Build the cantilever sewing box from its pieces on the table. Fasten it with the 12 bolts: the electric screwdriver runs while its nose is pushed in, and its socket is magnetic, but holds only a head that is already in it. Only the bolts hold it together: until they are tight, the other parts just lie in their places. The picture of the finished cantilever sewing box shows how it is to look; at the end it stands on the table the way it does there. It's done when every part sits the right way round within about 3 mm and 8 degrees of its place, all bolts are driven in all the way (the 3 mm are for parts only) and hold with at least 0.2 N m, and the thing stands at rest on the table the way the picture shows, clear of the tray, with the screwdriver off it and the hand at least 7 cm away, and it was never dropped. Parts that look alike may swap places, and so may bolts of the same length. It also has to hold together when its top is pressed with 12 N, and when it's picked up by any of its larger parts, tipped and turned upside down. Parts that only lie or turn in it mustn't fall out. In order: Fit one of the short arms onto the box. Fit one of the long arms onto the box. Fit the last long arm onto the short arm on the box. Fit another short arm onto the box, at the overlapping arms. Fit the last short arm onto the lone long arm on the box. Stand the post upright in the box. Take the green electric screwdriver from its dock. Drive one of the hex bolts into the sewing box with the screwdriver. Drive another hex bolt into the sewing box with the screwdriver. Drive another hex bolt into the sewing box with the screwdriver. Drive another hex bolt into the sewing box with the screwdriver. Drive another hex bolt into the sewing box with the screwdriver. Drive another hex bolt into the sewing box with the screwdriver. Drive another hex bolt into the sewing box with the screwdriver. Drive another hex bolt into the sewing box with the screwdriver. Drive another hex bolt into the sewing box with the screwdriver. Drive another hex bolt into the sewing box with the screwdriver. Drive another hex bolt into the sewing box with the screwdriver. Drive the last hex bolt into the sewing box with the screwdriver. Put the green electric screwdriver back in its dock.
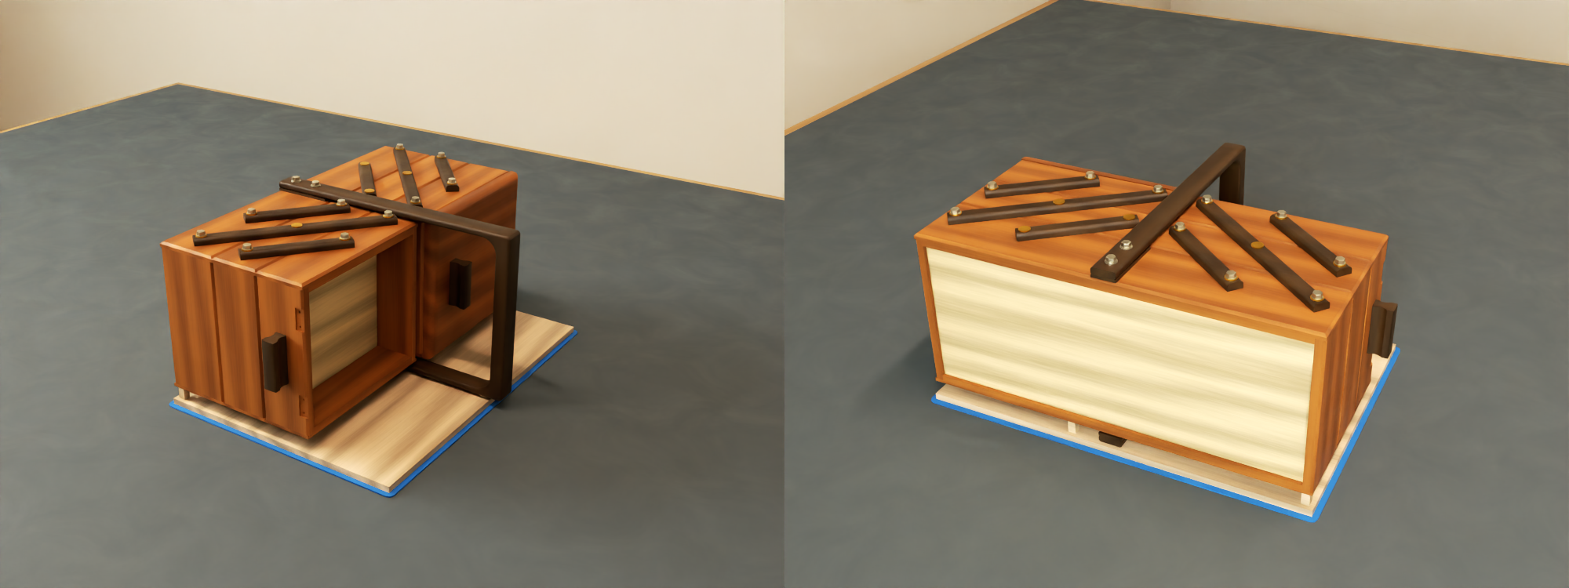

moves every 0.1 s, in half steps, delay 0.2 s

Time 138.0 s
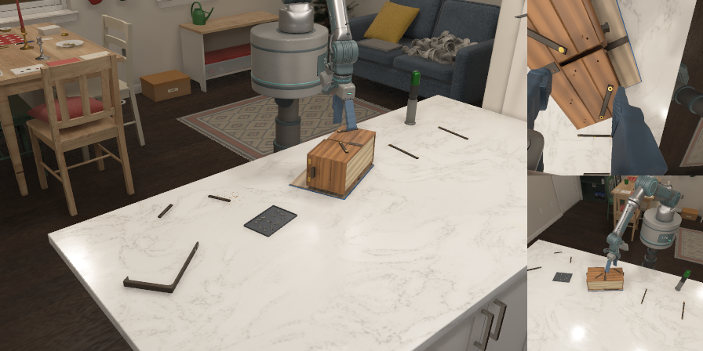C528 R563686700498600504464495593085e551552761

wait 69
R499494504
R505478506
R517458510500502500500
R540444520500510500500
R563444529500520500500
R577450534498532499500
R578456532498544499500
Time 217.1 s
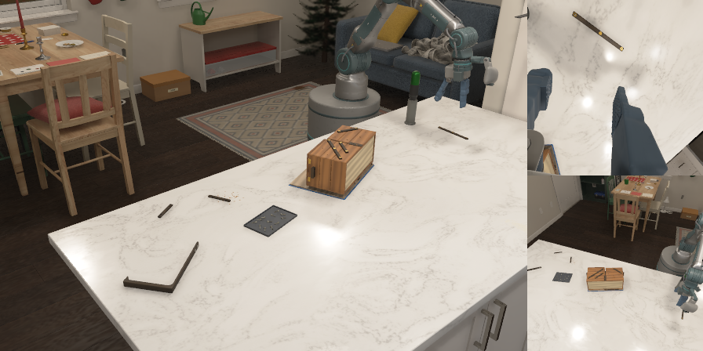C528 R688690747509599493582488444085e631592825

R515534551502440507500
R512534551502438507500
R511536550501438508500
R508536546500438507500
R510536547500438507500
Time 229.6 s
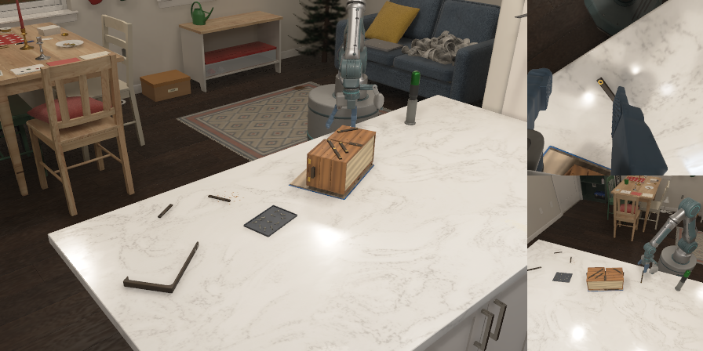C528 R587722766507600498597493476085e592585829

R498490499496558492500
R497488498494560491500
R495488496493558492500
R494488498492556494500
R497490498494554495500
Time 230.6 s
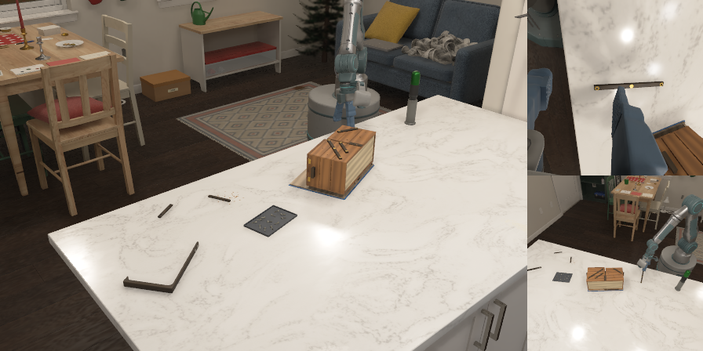C528 R585718764509598480540478411085e592582836

hold
hold
hold
hold
hold
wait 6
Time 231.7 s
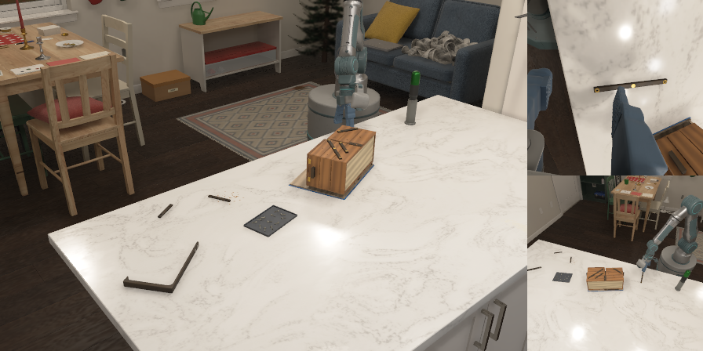C528 R585720764508597479538478410085e591583835

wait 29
R503484500
R508464493502498501500
R522458477508490503500
R539468457514480508500
R555482439520470510500
R566490430522466511500
R564500433521466513500
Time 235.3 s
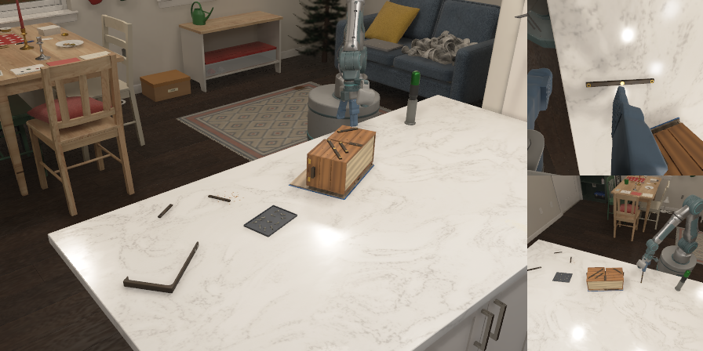C528 R590714758506599487547485413085e595584831

R555512441516472512500
R537526460510480507500
R519536481
R505530496500498500500
hold
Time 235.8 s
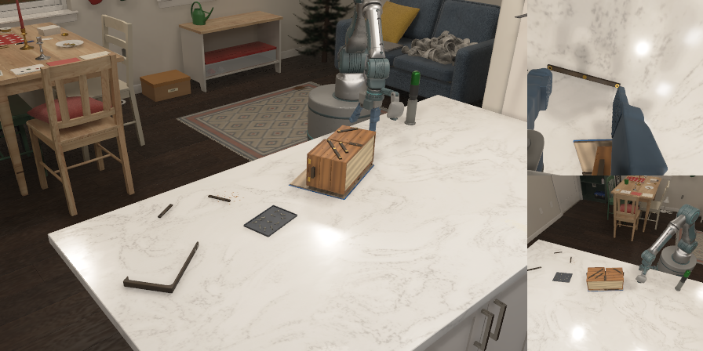C528 R604717743498600503567503426085e602593815

R499500502
hold
hold
hold
hold
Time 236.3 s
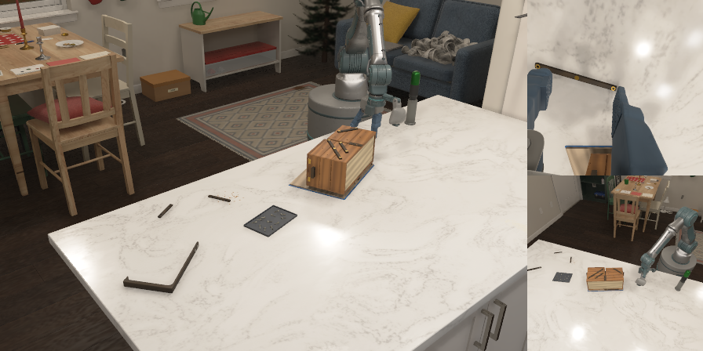C528 R604720743498600502567503425085e602593814

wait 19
R500502500
R501514498
R502524497
R502528497
R503524500
R502518501
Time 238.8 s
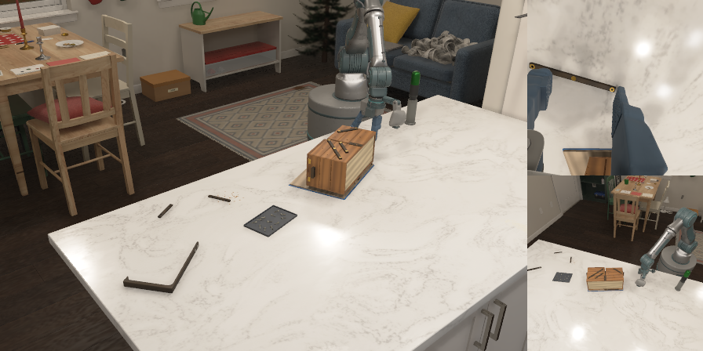C528 R604724742498600502567503426085e602595811

R495510506
R487504515
R475498527
R468496536
R467496538
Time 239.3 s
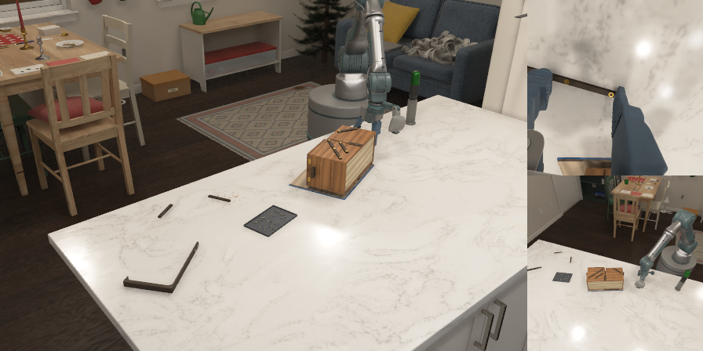C528 R603728743498600502567503426085e601596810

R471496533
R482498521
R492498511
hold
hold
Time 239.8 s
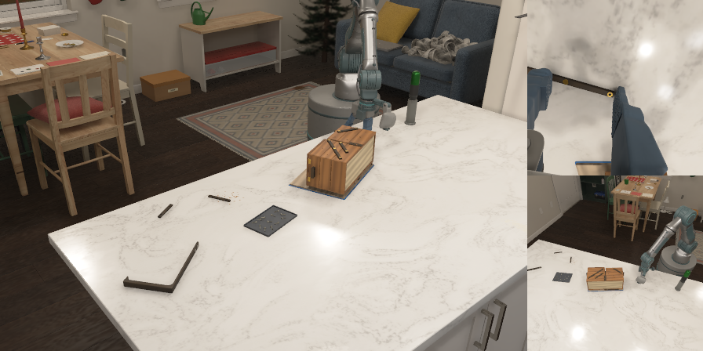C528 R597727750498600502567503426085e598593814

hold
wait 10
R500496500
R499486502498500499500
R494466508497498498500
R481452523490500493500
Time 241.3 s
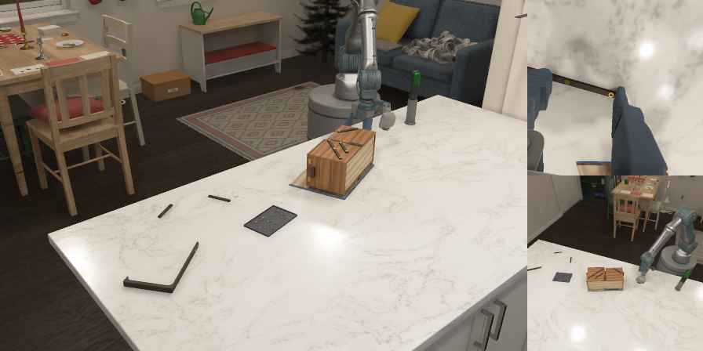C528 R597727750498600502567503426085e598593814

R465450541482500484500
R454460553478500479500
R453470555478500479500
R461492543483500485500
R475516527490500493500
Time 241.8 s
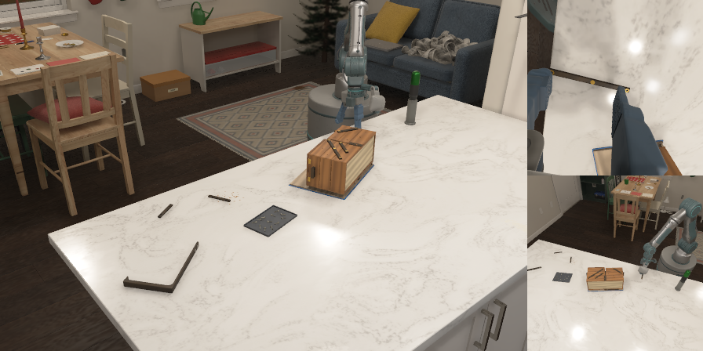C528 R589717760511599488566483427085e592584832

R488526513497500498500
R496516505
hold
hold
R500498503
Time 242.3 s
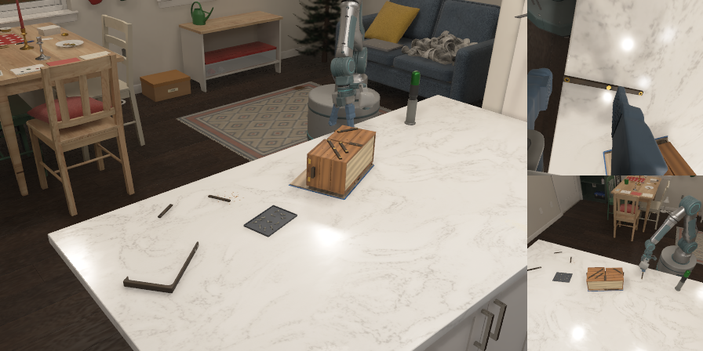C528 R585720763515597483565477428085e590584832

hold
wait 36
R500502503
R500504503
R500508503
R499506502
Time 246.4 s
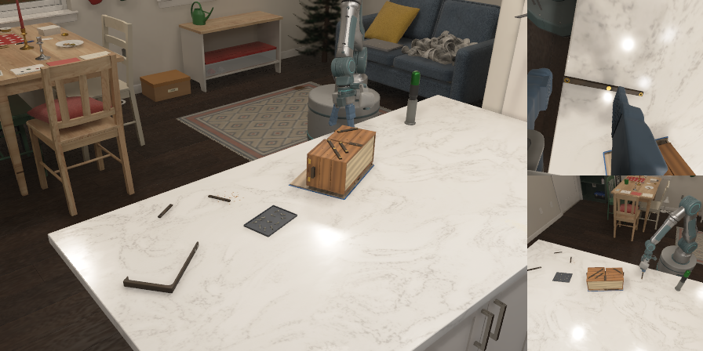C528 R585721763515597483565478427085e590584832

R499508502
R499506502
R499506502
R499506502
R499508502
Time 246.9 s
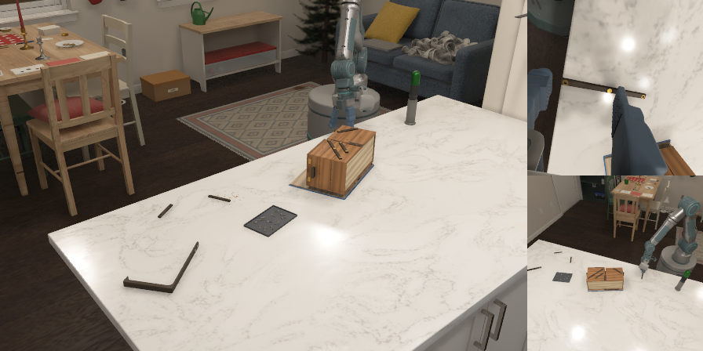C528 R585723763515597483565478428085e589585830

R500508503
R500506503
R499504502
R500504500
R500504500
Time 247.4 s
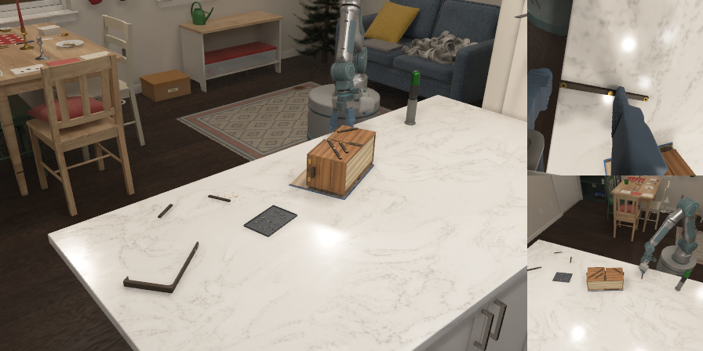C528 R585725763515597483565478428085e589586828

R500504503
hold
R498504503
R499498502
hold
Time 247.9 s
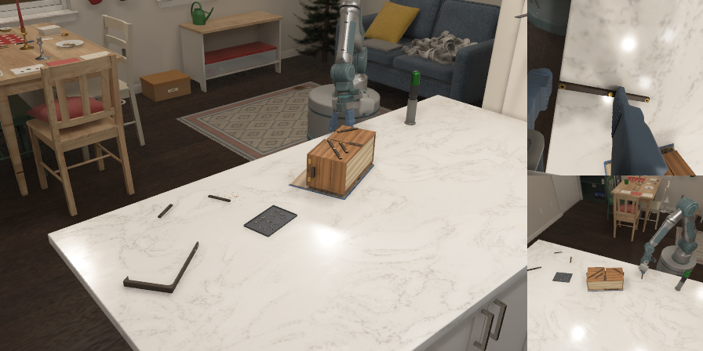C528 R585726763515597483565477428085e588586828

hold
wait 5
R498498506
R495500506
R494500508
R494500508501500498503
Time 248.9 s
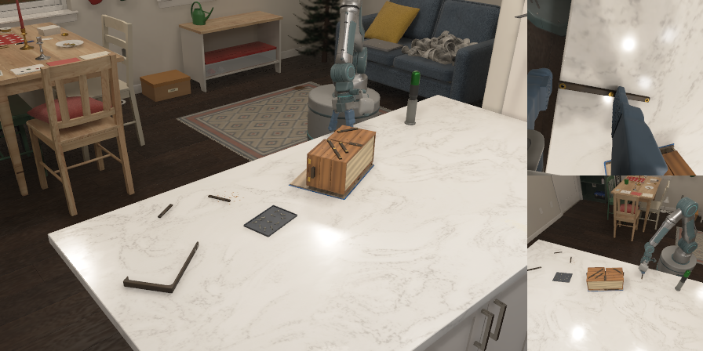C528 R585726764515597483565478428085e588586828

R495500506501500498503
R496500505500500500495
hold
R499500502500500500496
hold
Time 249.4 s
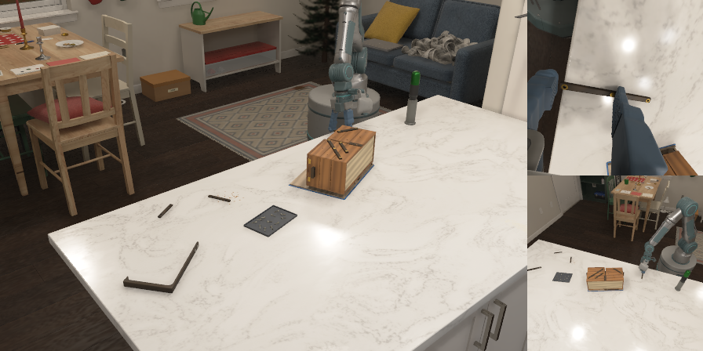C528 R584726764515597483565477428080e588586828

R499500502500500500497
hold
hold
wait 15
R499490502
R499474502
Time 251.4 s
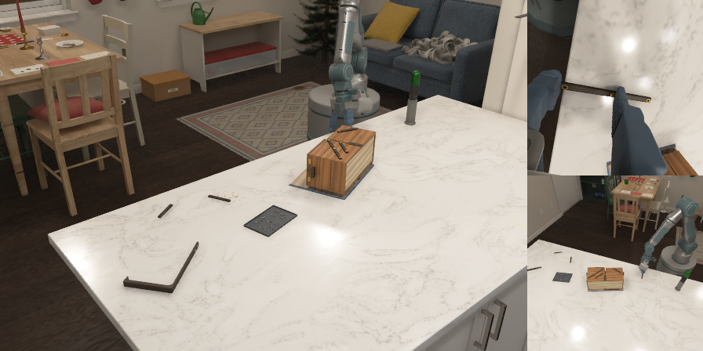C528 R584726765516597484565477428076e588586828

R498450496500494500500
R498428489500488500500
R498418476500478500500
R496418465500470500500
R494426451500462500500
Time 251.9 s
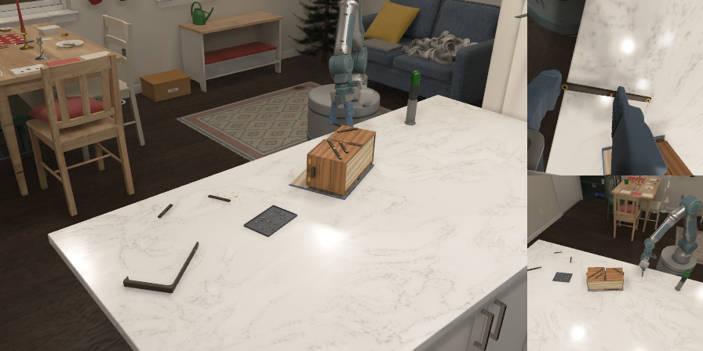C528 R584714762517597485571477433076e590582836

R494432441500460500500
R494438434500460500500
R494444431500460500500
R492452427500460500500
R490458423500460500500
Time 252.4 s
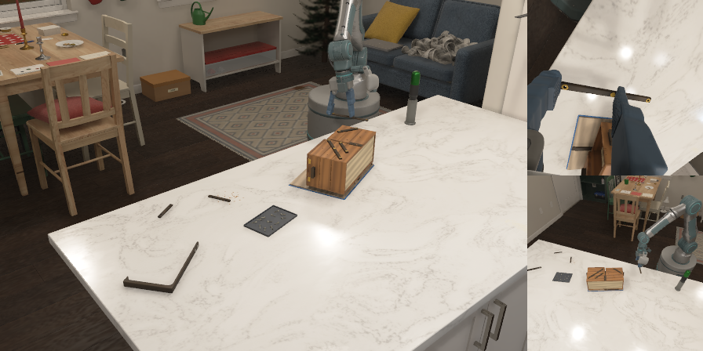C528 R582697747520598491589478460076e589584831

R488462419500460500500
R487462416500460500500
R488464415500460500500
R489466413500460500500
R489472413498460499500
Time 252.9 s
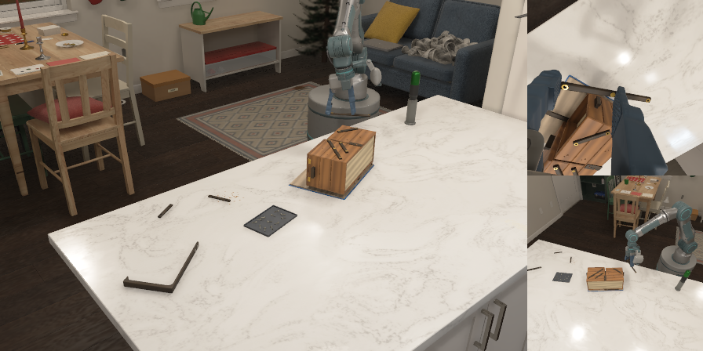C528 R579687726521598500598479494076e586594814

R488476412498460499500
R487480416497464500500
R489486420499466502500
R492496430500472500500
R493506435500480500500
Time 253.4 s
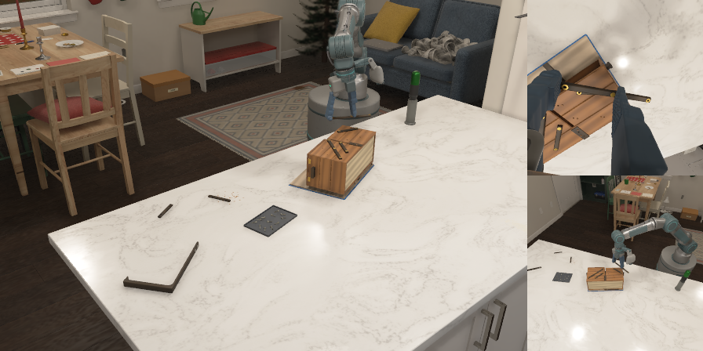C528 R577681704520598506594479526076e583614793

R493518452498490499500
R496530472498496499500
R497528490
R498514499
hold
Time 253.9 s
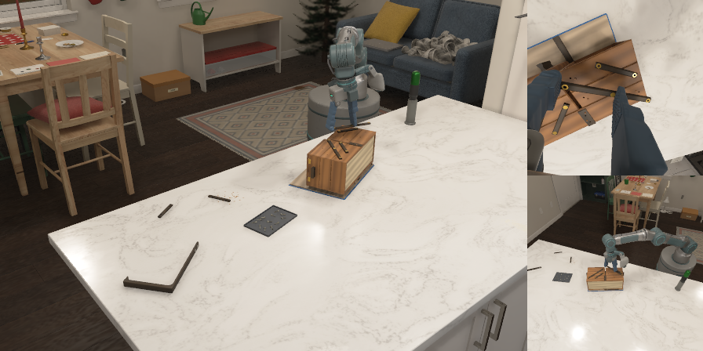C528 R575686693520598509591479535076e581635780

hold
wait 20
R499504504
R498510506
R500516507499498502500
R498514509
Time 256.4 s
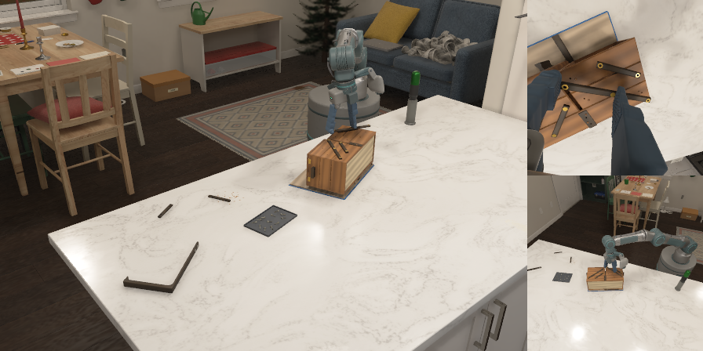C528 R575688693520598508591479535076e581635780

R500512507
R498508503
R498504503
hold
hold
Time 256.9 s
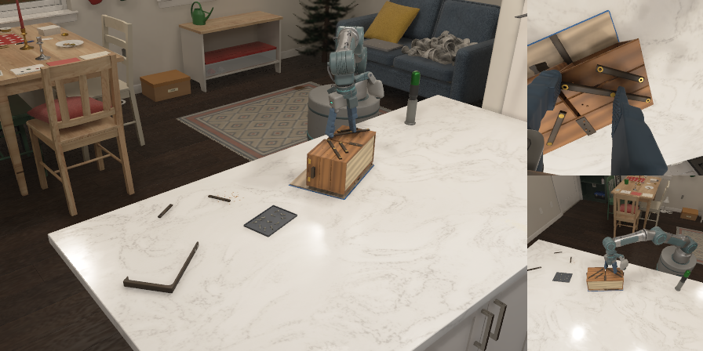C528 R575691693519598508591479536076e581632781

hold
R500496503
hold
hold
R499500504
R499502504
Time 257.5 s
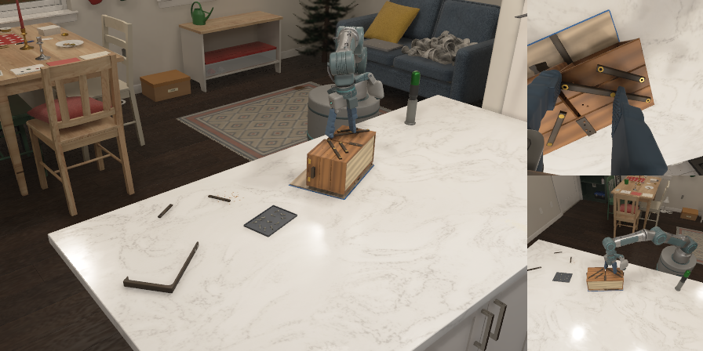C528 R575691694519598508591479536076e581632781

R499502504
hold
R499500504
hold
hold
R499500504
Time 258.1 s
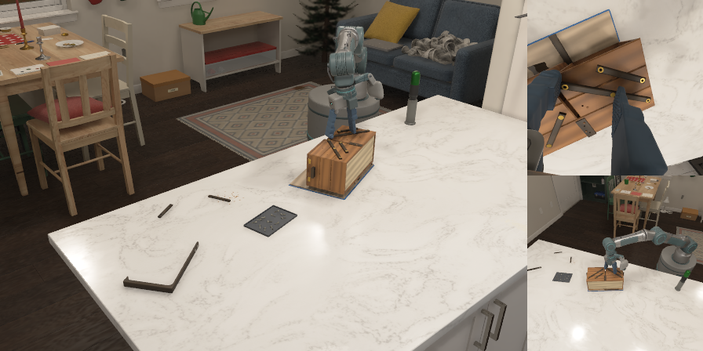C528 R575692694519598508591479536076e581632782

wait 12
R500502503
hold
R500500503
hold
hold
hold
hold
hold
hold
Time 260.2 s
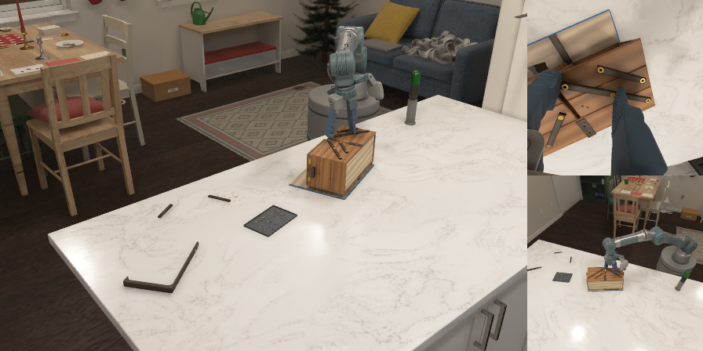C528 R575692694519598508591480536076e581632781

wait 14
R499500504500500500509
hold
hold
hold
hold
hold
R502496504
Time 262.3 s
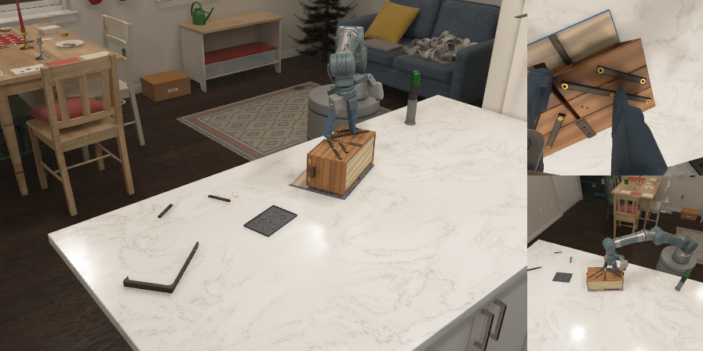C528 R575692694519598508591479536085e581632782

R502490504
R500482503
R498460503
R499448504
R499460504
hold
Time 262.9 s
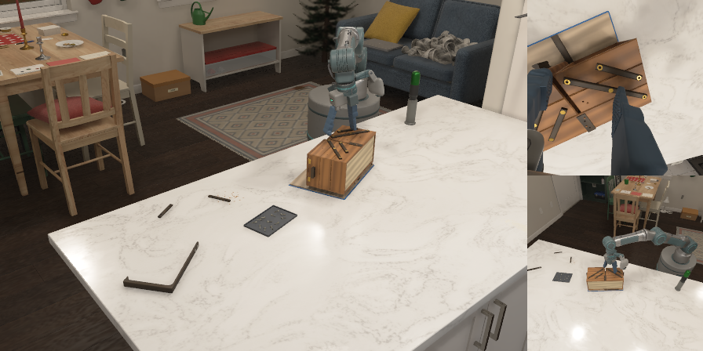C528 R575686693519598508591480536085e581633781

hold
hold
hold
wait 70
B499499500
B496496500
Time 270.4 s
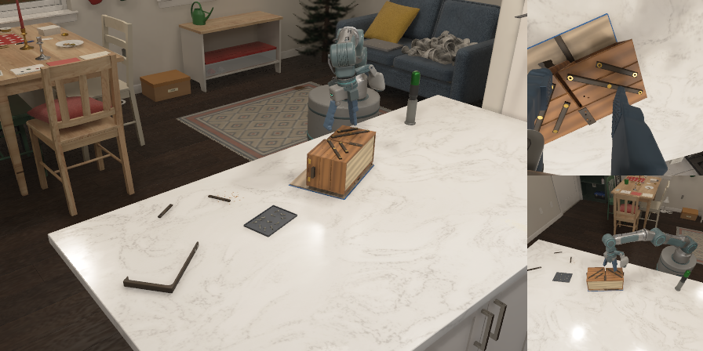C528 R575684693519598508591479536085e581634780

B491492500
B485487500
B480483500
B475478500
B470474500
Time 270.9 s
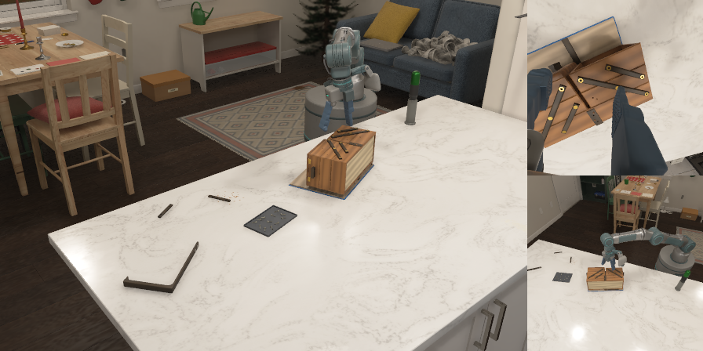C528 R569684691519598508591480536085e574634778

B466469500
B461465500
B457462500
B454459500
B451456500
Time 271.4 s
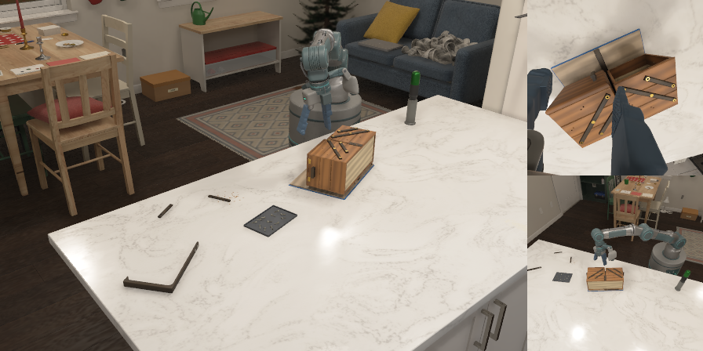C528 R546684683519598508591480536085e552634769

B448453500
B445451501
B443450500
B442449500
B441448500
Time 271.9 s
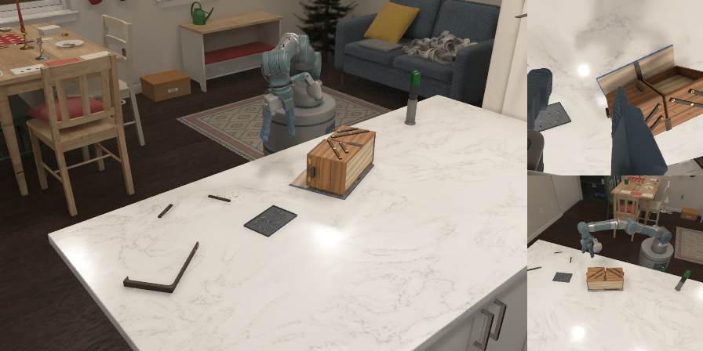C528 R513684670519598508591480536085e519634757

B441448500
B441448500
B442448500
B443449501
B445451500
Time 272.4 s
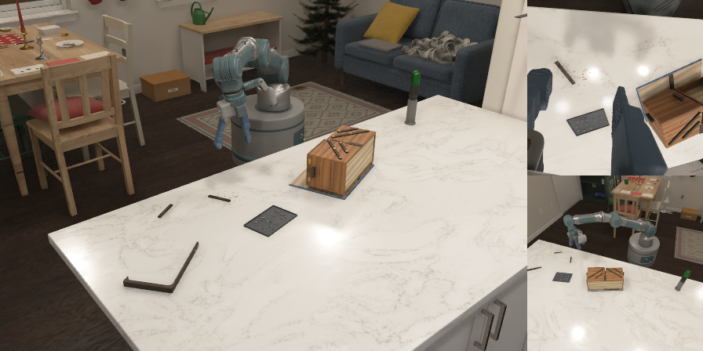C528 R476684656519598508591480536085e482634743

B447453500
B450455500
B453458500
B456461500
B460465500
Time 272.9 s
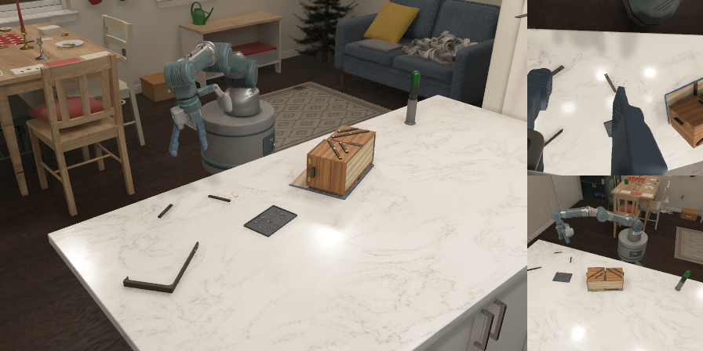C528 R444684643519598508591479536085e449634731

B464468500
B469472500
B473476501
B479481500
B484486500
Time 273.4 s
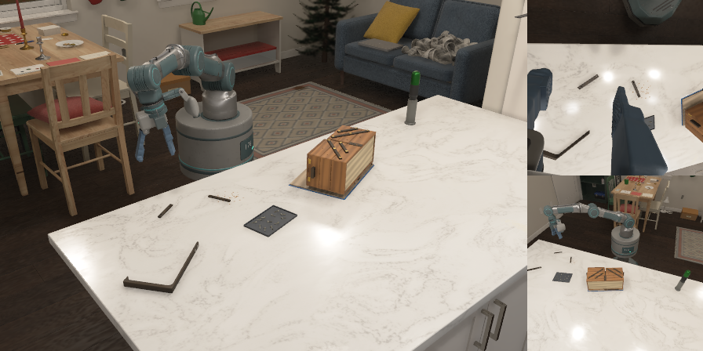C528 R422684635519598508591479536085e427634722

B489491500
B494495500
hold
hold
R501498506
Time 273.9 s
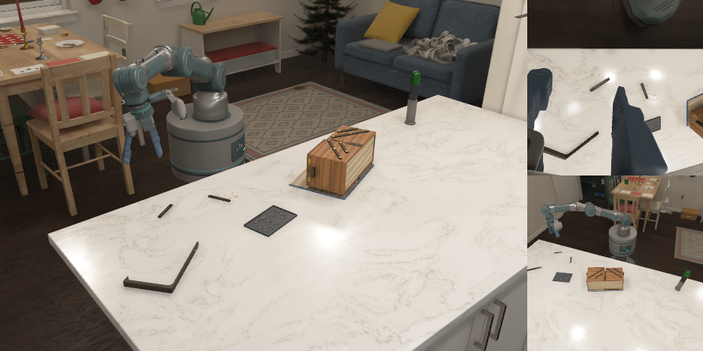C528 R415684633519598508591479536085e421634720

hold
hold
hold
hold
hold
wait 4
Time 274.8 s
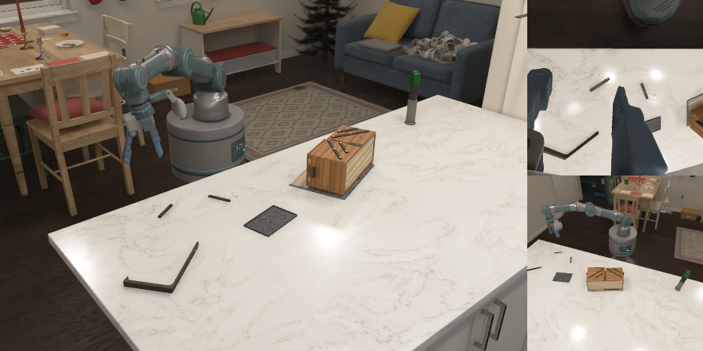C528 R416684633519598508591480536085e421634720

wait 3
R505484506500502500500
R512468507499504502500
R527470507502512504500
R538492508506524505500
R542512506509538504500
R538516506511548505500
R536518509511554508500
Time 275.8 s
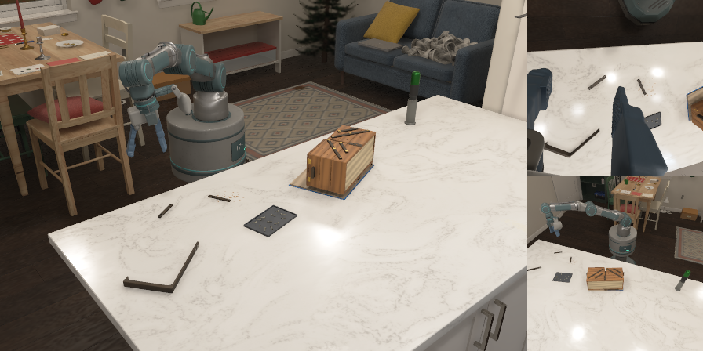C528 R422681634517598509595481525085e425631721

R537522507510556510500
R538522508507558510500
R536520509507560510500
R536522509507560510500
R536524509506560509500
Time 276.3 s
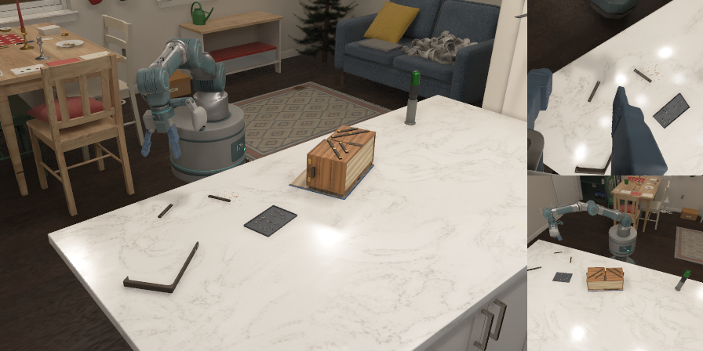C528 R431687635514599510596489475085e431625723

R537524507505560511500
R534522508503560510500
R535524506503560510500
R537526507503560510500
R537528507500560510500
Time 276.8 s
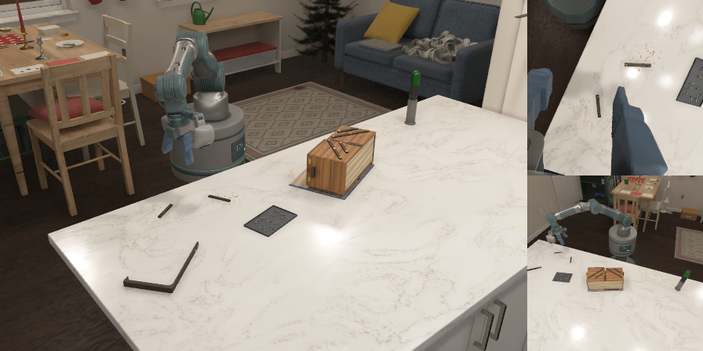C528 R440693636510599509571499429085e437621725

R535528506500560510500
R531528505498560509500
R534530505500560507500
R534530505498560506500
R534530505498560506500
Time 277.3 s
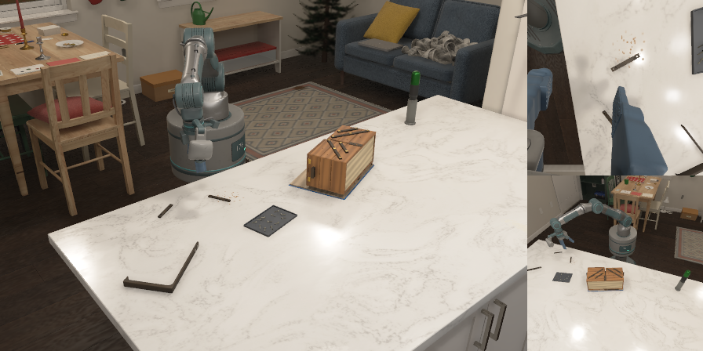C528 R449702636505600506525504403085e443619727

R531530505498558506500
R528530506496554505500
R527532507498546503500
R526536509499540504500
R521542505500526503500
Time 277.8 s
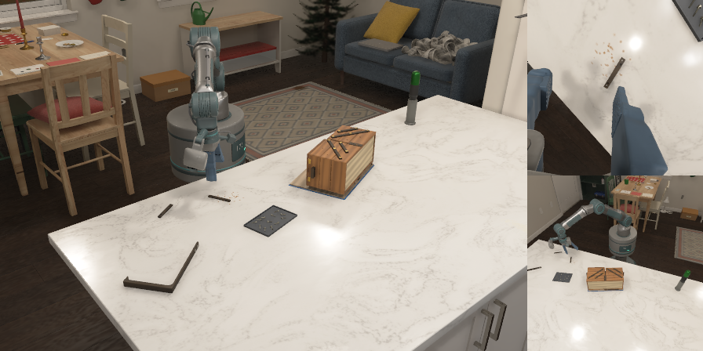C528 R457710637502600502474503403085e447619727

R514546505502512501500
R503532502
R500512503
hold
hold
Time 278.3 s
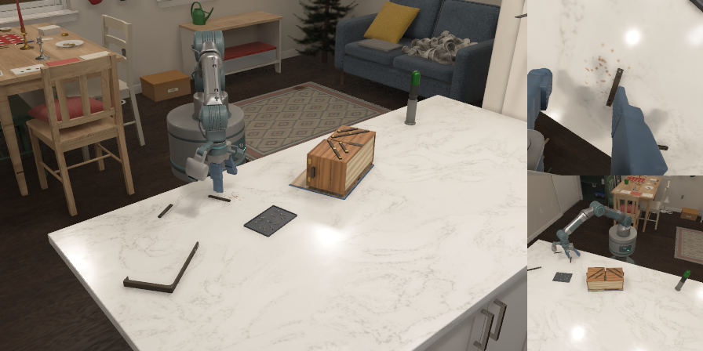C528 R461720638501600503459503409085e450622725

hold
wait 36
R499500502
R494510498500502500500
R491520496
R491526496498502499500
